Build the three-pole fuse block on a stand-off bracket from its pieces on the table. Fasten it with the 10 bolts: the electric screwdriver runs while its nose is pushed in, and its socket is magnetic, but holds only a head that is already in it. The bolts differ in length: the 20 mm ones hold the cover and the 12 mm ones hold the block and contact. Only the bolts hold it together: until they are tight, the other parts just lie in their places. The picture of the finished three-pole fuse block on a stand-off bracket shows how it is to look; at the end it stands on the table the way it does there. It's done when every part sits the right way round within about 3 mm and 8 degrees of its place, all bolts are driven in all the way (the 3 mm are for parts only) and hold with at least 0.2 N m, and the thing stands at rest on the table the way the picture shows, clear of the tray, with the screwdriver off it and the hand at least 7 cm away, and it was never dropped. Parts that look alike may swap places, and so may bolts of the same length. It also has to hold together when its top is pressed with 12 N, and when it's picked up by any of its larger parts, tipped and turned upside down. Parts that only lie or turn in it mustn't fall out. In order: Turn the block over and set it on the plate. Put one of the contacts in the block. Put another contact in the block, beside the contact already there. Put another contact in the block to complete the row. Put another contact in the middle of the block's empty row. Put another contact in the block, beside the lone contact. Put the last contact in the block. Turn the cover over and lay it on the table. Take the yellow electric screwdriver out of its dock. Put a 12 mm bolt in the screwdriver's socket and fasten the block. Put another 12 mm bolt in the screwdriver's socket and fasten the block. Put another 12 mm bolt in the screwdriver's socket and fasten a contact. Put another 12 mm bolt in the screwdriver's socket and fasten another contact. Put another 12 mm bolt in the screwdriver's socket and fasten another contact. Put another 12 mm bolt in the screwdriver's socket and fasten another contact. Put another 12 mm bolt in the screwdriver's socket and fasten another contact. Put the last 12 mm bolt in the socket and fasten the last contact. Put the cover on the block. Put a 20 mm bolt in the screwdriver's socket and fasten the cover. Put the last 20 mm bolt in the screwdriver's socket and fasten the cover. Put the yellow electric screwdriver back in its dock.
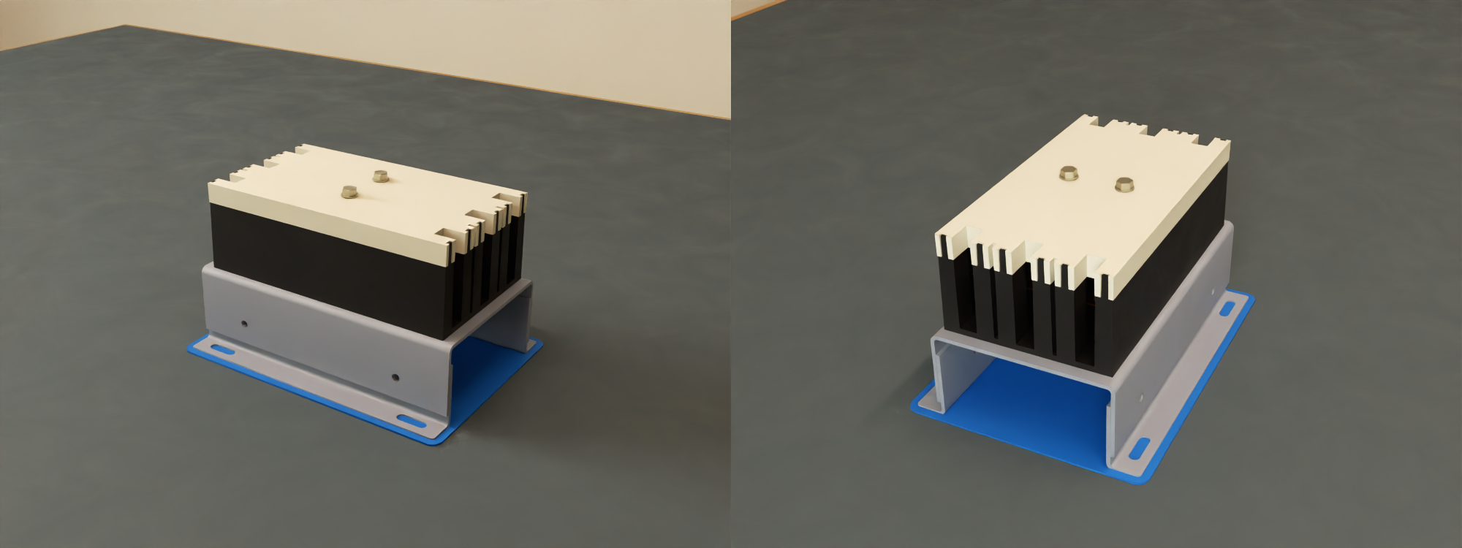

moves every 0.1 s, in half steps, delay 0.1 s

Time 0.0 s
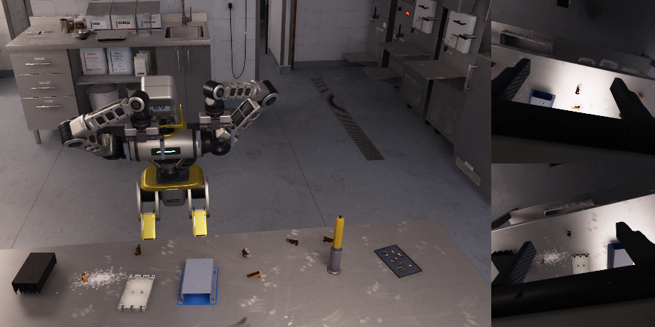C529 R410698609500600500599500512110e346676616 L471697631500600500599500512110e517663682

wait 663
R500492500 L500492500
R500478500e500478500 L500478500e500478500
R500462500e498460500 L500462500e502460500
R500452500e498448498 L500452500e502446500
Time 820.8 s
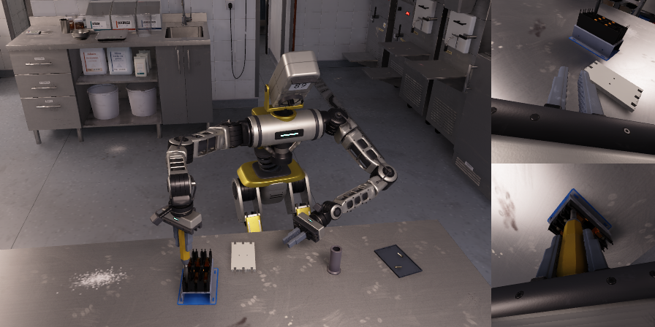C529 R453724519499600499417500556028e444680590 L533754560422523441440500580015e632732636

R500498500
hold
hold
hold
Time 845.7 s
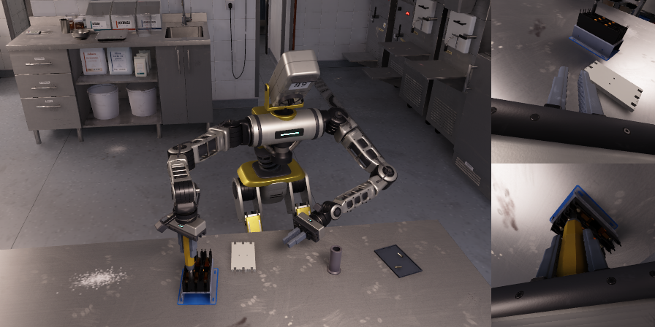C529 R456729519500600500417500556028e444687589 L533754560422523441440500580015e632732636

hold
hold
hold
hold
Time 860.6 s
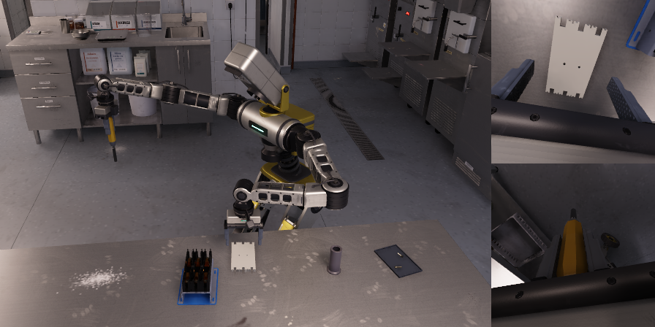C529 R354712693499600500523500597028e416680724 L497757564500600500400500498100e569699555

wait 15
L500502500
L500520498
L500542498
L498556498e492510501
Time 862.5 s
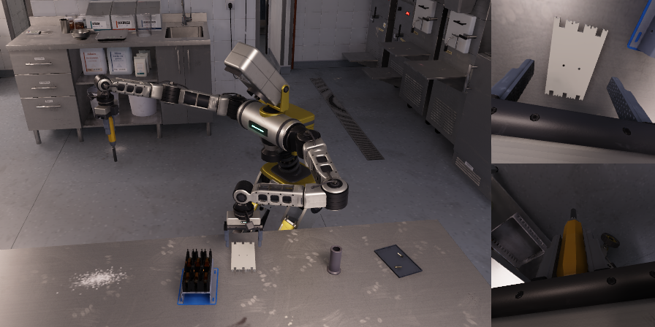C529 R354712693499600500523500597028e416680724 L497760564500600500400500498100e569699555

L498558498498500500500
L498552498
L500544498
L500532498
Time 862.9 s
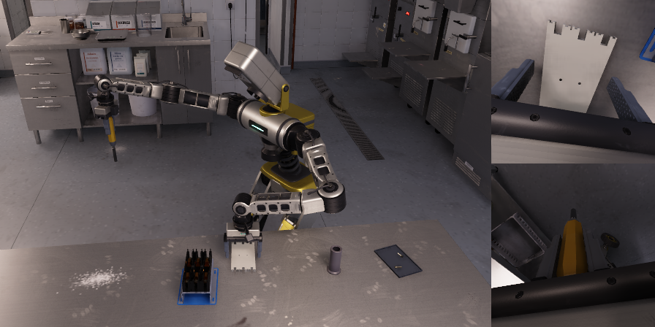C529 R354712693499600500523500597028e416680724 L496773564500600500400500498100e567703555

L500522500
L500512500
hold
hold
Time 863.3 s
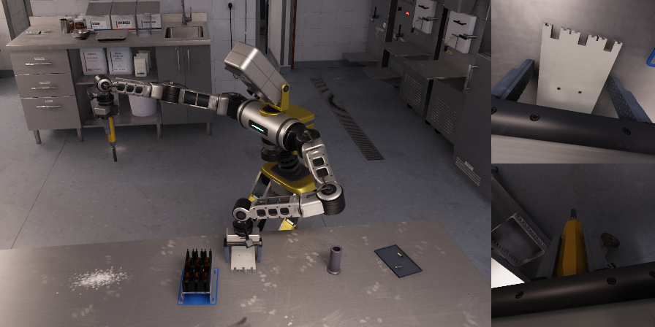C529 R354712693499600500523500597028e416680724 L497776564500600499400500498100e566704555

hold
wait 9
L500500500500500500460
L500500500500500500460
L500500500500500500460
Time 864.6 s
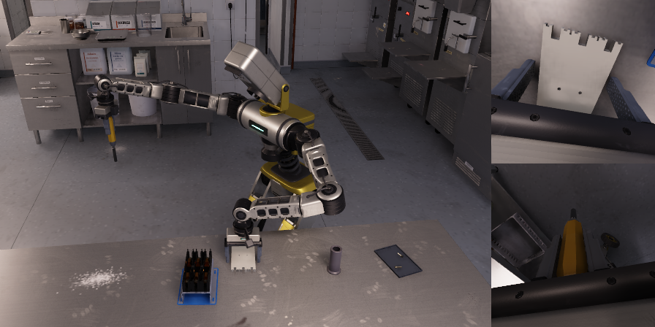C529 R354712693499600500523500597028e416680724 L497776563500600499400500498083e566704555

L500500500500500500490
L500500500500500500490
L500500500500500500490
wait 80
L500486500
L498460498
L495432495
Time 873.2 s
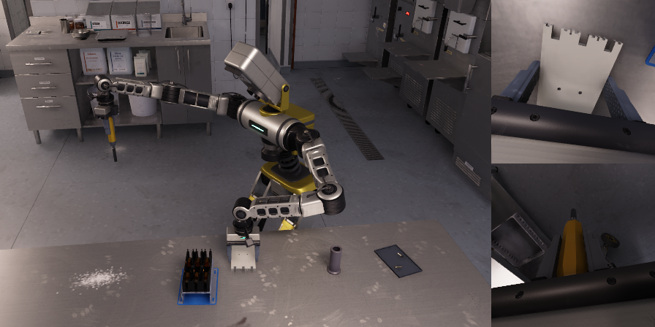C529 R354712693499600500523500597028e416680724 L496772563500600499400500498083e567703555

L486412489
L479404480
L476404475
L471408470
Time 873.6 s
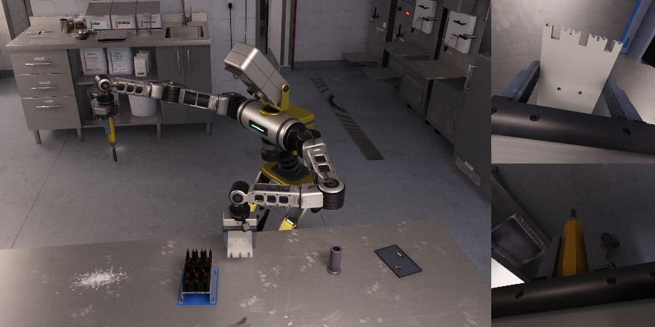C529 R354712693499600500523500597028e416680724 L493753560500600499400500498083e565697555

L462412463e460468495
L454420453
L447430447
L439444442
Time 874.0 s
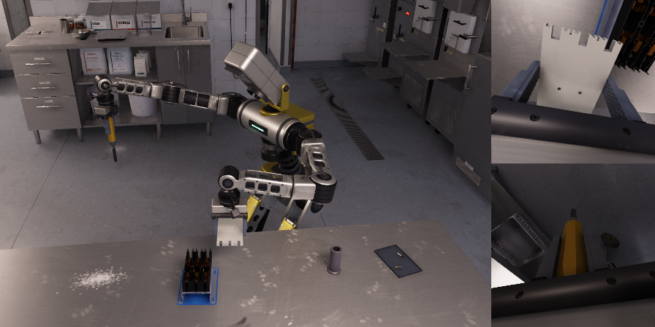C529 R354712693499600500523500597028e416680724 L483735550500600500400500498083e554691554

L433458435
L429480432
L431512432
L440542440
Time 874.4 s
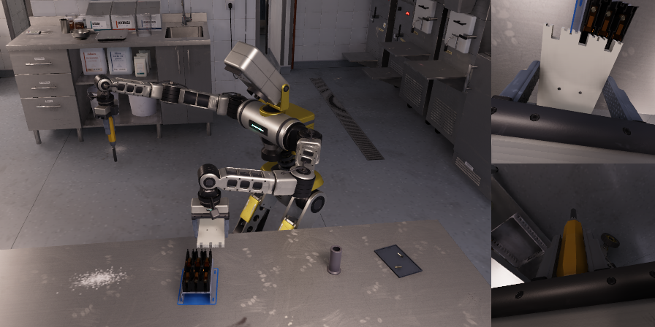C529 R354712693499600500523500597028e416680724 L468731536500600501400500498083e536688557

L452564452
L468570466
L482566478
L492556488
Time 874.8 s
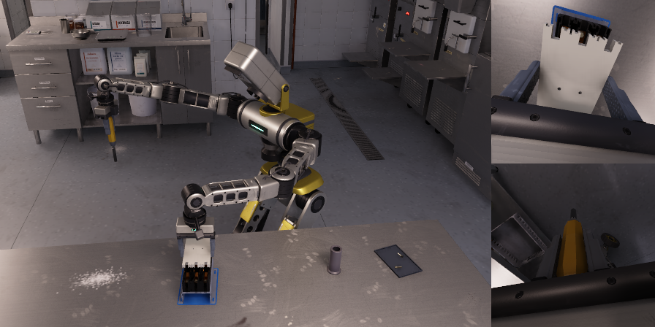C529 R354712693499600500523500597028e416680724 L461744529500600500400500498083e525693561

L497542495
L500526498
L500512500
hold
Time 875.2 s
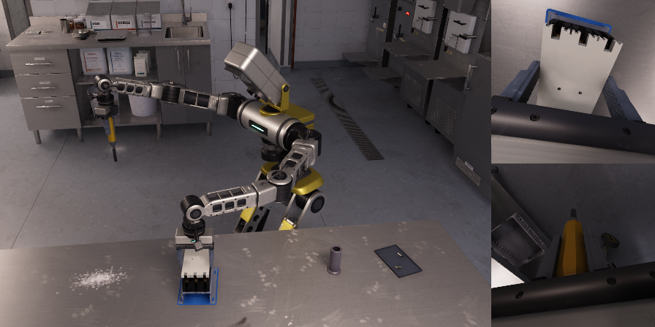C529 R354712693499600500523500597028e416680724 L460750528500600500400500498083e525696561

L500500500
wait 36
L500502502504500501500
L499504504508502499500
L501506504508502499500
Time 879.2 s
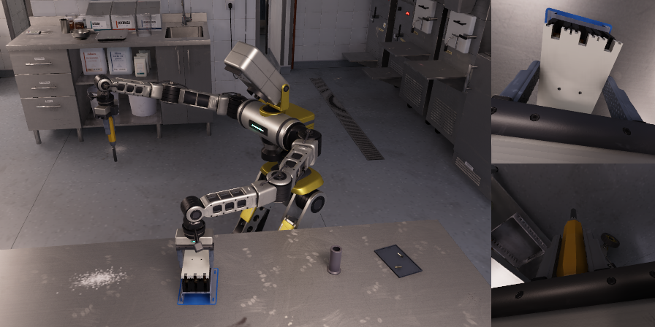C529 R354712693499600500523500597028e416680724 L460751529500600502400500498083e524696562

L502506502506500501500
L503504496
L503502496502500500500
L500500498
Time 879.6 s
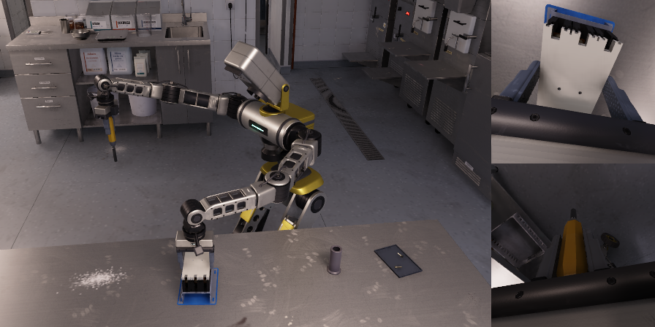C529 R354712693499600500523500597028e416680724 L460752528500600505400500498083e523697562

L496500499
L498500498
L504500499
L502500498498500500500
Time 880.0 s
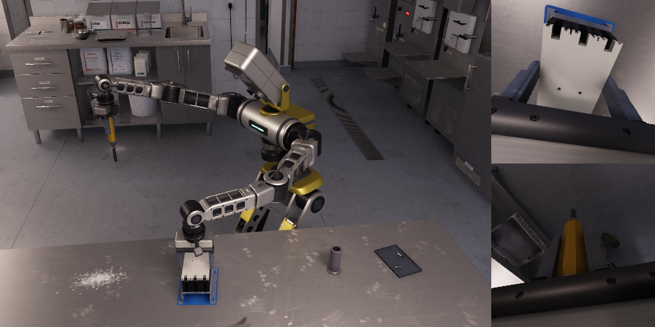C529 R354712693499600500523500597028e416680724 L460752528500600505400500498083e522697562

L496502499
L498500498
L503500496
L503500496498500502500
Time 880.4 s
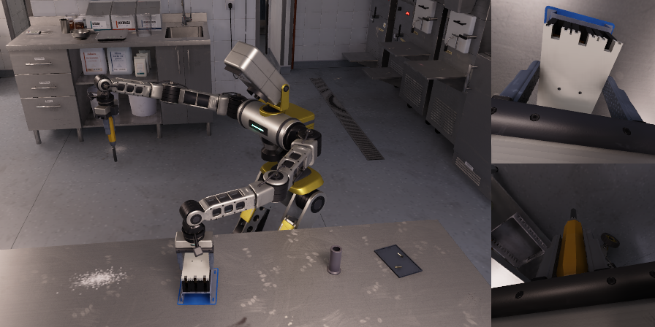C529 R354712693499600500523500597028e416680724 L460752528500600505400500498083e522697562

hold
L500502498498500500500
hold
L500502498498502500500
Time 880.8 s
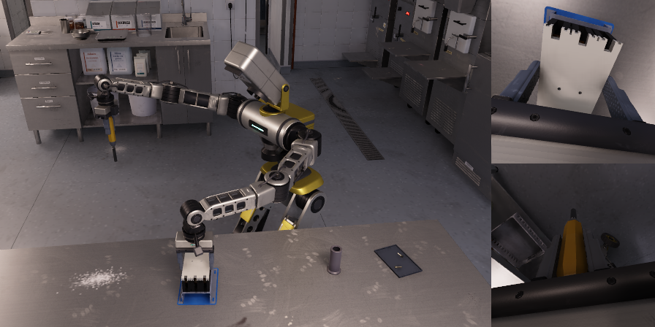C529 R354712694499600500523500597028e416680724 L460752528500600504400500498083e523697562

L502502498
L500504498498500500500
L500504500498498500500
hold
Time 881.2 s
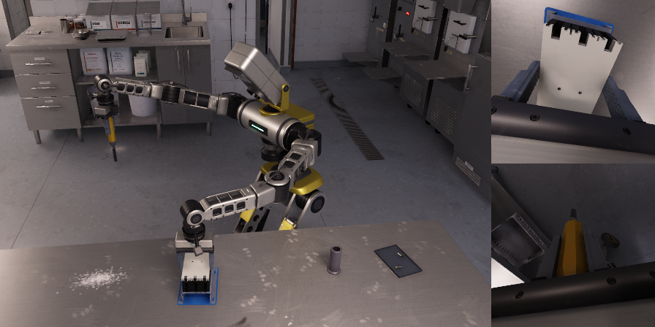C529 R354712693499600500523500597028e416680724 L460752528500600503400500498083e523697562

L500502500500502500500
hold
L500502500500498500500
L500502500498498502500
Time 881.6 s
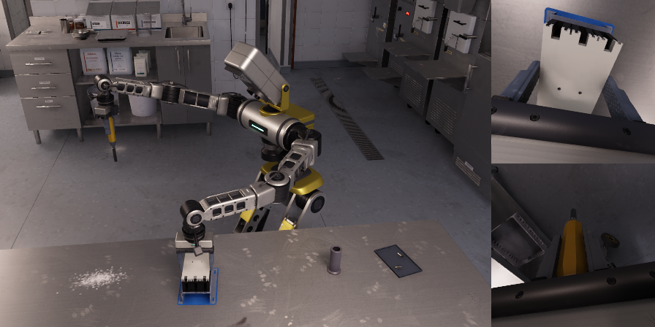C529 R354712693499600500523500597028e416680724 L460753528500600502400500498083e523697562

L500502500498500502500
L500502500498500500500
hold
hold
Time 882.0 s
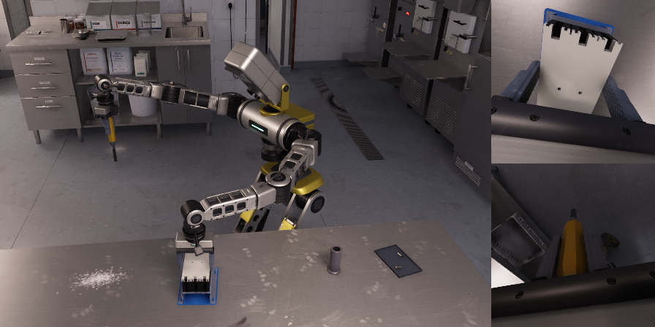C529 R354712693499600500523500597028e416680724 L460753528500600501400500498083e524697562

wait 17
L500502500
L500506500498500500500
L500508500
hold
L500502500
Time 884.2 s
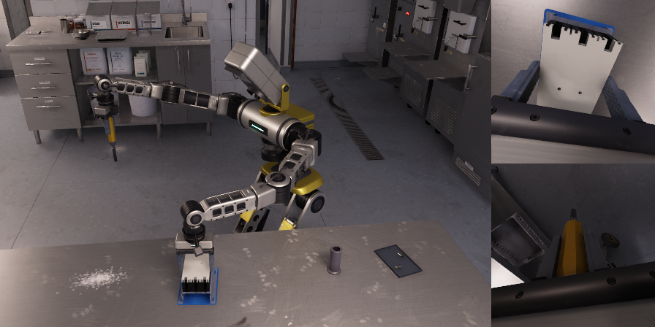C529 R354712693499600500523500597028e416680724 L460754528500600500400500498083e524698562

hold
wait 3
L502502500500500500517
hold
L500500500
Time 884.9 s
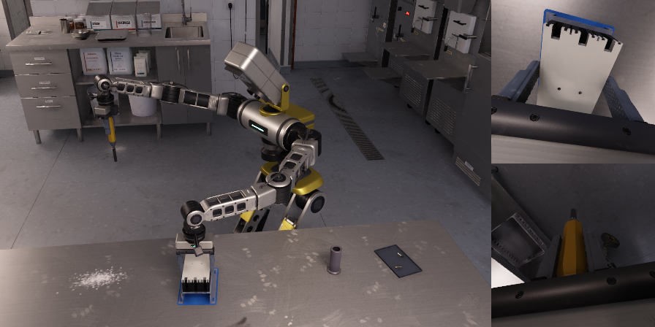C529 R354712693499600500523500597028e416680724 L460755528500600500400500498099e524698561

hold
hold
hold
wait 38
R500480500 L500486500
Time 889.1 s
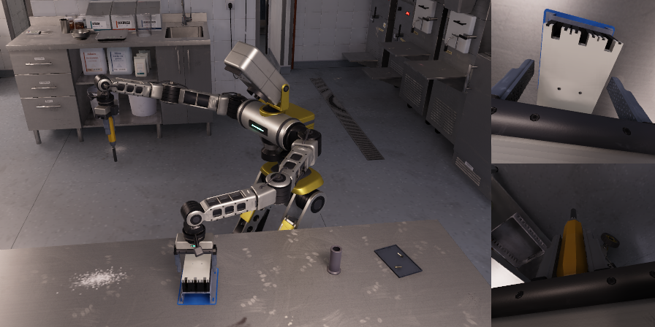C529 R354712693499600500523500597028e416680724 L460755528500600500400500498100e524698561

R500454498 L500466500
R503432496 L500446498
R505422497 L500436498
R502452500 L500438498
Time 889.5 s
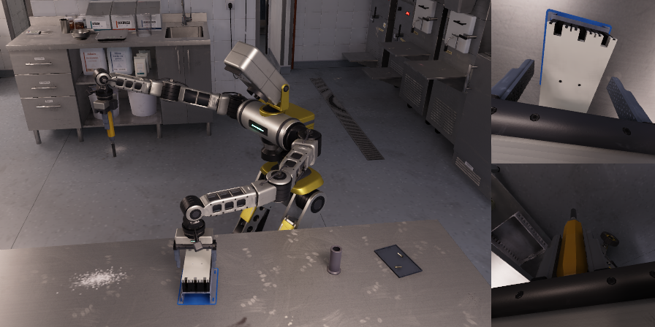C529 R354702693500600500523500597028e417672717 L460746528500600500400500498100e524693561

R500504500 L502448500
R498530502 L500466500
L500486500
hold
